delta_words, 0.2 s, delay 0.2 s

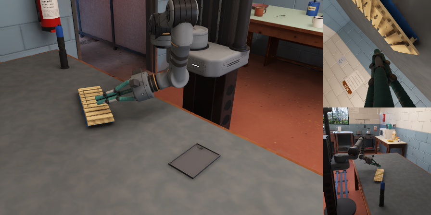R -224 521 981, -95 31 -5, 30 94 12, 4. Base. Camera 612, 1 49 87, 100 -1 0

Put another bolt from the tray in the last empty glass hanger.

R left 37 down 16 away 24 tipnear 8 ccw 15 tipleft 11 close 4
